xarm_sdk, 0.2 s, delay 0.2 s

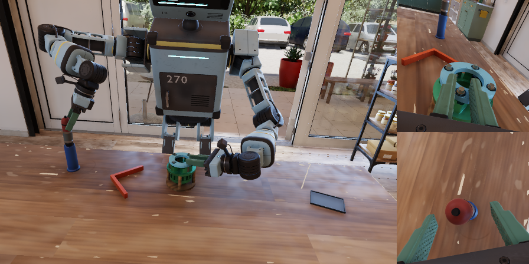R 429 -412 200, 21 -45 -87, -90 -43 0, 72. L 507 43 122, -38 -90 -20, -93 38 3, 18. Base. Camera 1282 64 609, -90 0 -44, -3 100 5
right.set_servo_cartesian([429.5, -411.9, 199.7, 179.9, -29.6, -64.5])
right.set_gripper_position(558)
left.set_servo_cartesian([506.7, 42.9, 121.7, 170.5, -78.3, -102.9])
left.set_gripper_position(143)
base.move(0.0, 0.0, 0.0)

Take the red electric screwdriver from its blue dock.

right.set_servo_cartesian([438.5, -429.2, 165.3, 180.1, -29.7, -64.6])
left.set_servo_cartesian([505.2, 73.3, 167.3, 171.0, -78.3, -103.4])
